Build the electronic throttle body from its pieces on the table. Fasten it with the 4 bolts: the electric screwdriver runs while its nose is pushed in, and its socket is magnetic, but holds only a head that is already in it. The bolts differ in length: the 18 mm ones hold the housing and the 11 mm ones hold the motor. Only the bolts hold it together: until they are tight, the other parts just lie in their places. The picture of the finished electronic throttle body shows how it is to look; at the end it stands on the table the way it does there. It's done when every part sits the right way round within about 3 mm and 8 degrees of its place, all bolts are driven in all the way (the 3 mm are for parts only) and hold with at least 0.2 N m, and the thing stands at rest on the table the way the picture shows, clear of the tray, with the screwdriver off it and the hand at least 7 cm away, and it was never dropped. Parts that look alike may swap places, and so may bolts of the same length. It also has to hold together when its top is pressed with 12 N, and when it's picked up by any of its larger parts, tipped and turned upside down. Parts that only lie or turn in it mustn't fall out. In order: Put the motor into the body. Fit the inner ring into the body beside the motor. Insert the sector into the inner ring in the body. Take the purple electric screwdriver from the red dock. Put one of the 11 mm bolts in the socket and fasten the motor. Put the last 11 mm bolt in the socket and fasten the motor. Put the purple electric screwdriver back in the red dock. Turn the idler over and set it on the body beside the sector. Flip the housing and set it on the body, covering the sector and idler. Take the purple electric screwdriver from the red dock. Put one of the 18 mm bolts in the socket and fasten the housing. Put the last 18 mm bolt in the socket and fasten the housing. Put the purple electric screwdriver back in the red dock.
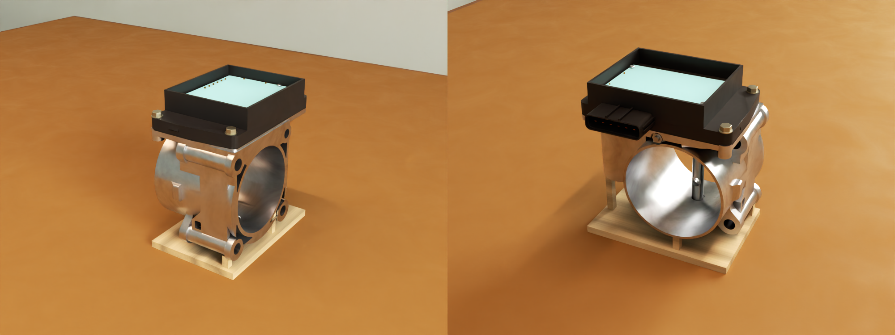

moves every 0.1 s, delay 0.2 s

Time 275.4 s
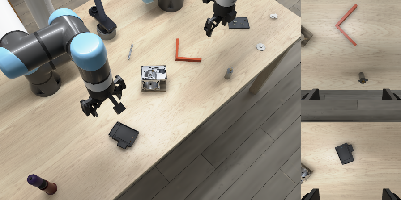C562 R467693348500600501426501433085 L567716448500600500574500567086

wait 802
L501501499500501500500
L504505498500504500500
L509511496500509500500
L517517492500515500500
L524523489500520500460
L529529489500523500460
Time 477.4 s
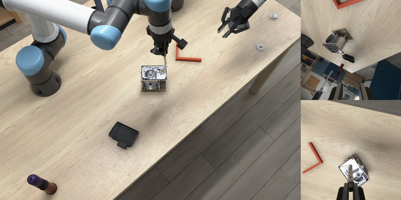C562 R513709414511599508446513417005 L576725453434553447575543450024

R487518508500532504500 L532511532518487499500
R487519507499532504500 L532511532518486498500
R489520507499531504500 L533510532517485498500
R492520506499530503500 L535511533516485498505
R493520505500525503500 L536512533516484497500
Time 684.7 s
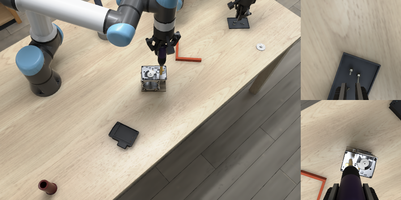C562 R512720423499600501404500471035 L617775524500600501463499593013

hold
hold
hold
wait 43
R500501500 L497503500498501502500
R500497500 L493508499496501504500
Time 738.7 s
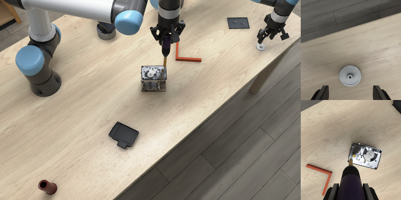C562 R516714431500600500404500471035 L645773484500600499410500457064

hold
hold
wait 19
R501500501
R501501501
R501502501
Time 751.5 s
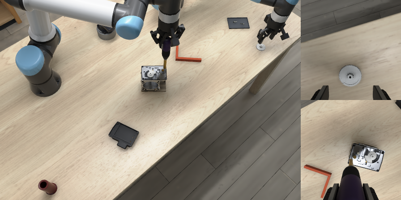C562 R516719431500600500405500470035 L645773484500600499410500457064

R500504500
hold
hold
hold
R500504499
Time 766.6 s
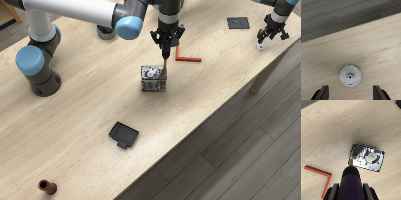C562 R516719431500600500404500471035 L645773484500600499410500457064

R496481495
R491482488
R484482481
R476482475
R472485471
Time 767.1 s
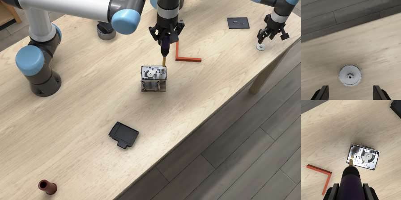C562 R514710428500600500404500471035 L645773484500600499410500457064

R470488468
R469491467
R469492467
R469492466
R469493466
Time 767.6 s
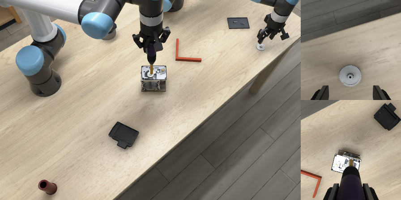C562 R501704414501600500404501471035 L645773484500600499410500457064

R468494466500500501500
R467494464
R467495463
R468496463
R468497462
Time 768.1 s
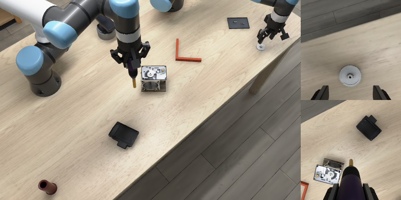C562 R482700392501600501404501471035 L645773484500600499410500457064

R467497462
R466498464
R466498465
R467498465
R465498463500500501500
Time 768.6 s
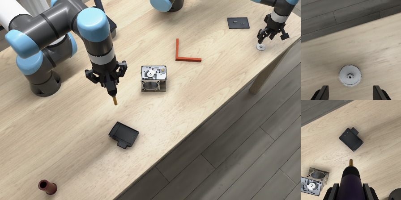C562 R464699372501600501404501471035 L645773484500600499410500457064

R465499462
R466501462
R467503463
R468504463
R469504463
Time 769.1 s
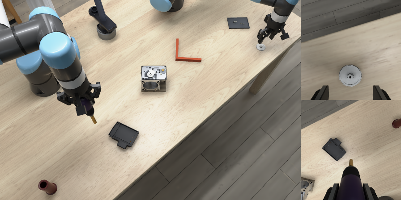C562 R448699353501600501404501471035 L645773484500600499410500457064

R468503463
R467504463
R467507464
R467509465
R467510466
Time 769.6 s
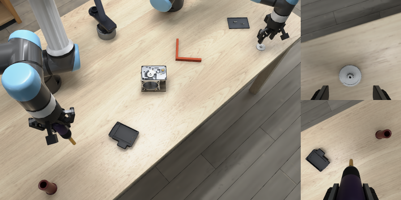C562 R428701330501600501404501471035 L645773484500600499410500457064

R468511465
R470513465
R472515466
R473516469
R477516474
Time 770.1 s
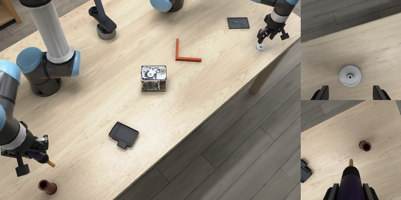C562 R412707313501600501404501471035 L645773484500600499410500457064

R485516482500500500500
R492514490
R497510496
R499506499
hold
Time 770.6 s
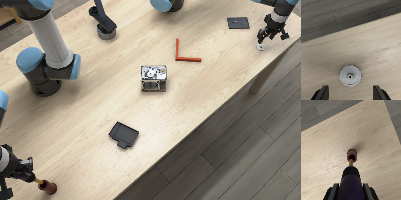C562 R400717298501600501404501471035 L645773484500600499410500457064

hold
hold
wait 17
R500500500
R500502500
R500503501
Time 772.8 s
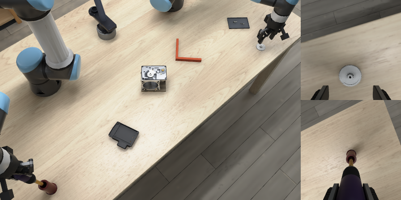C562 R400719298501600501404501471035 L645773484500600499410500457064

R500504501
R500505501
R500505501
R499504500500500501500
R499503500
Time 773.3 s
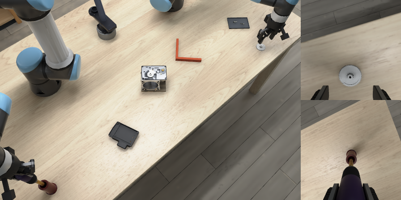C562 R400721299501600501404501471035 L645773484500600499410500457064

R500504500
R500504500
R500503501
hold
hold
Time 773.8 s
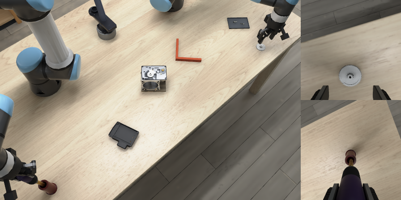C562 R400724299500600501404500471035 L645773484500600499410500457064

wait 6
R500501500
R500506500
R499513500
R499522500500500499500
R500527500499500499500
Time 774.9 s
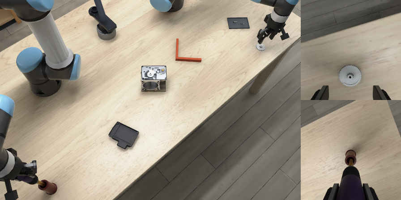C562 R400726299500600501404500471035 L645773484500600499410500457064

R499528500
R499524500
R500518500
R501511501
R501507500
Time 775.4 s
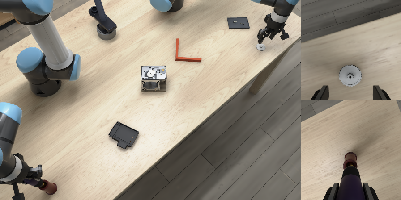C562 R399739299501600500404501471035 L645773484500600499410500457064

R501506500
R501504500
R500502500
hold
hold
